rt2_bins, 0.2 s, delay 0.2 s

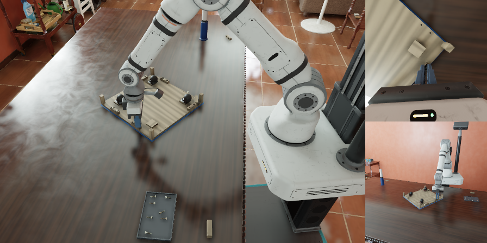R 572 -151 35, 0 0 -100, 7 100 0, 5. Base. Camera 486 645 776, -7 -73 -68, -99 10 0

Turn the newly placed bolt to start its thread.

0 128 128 128 128 128 128 208 128 128 128
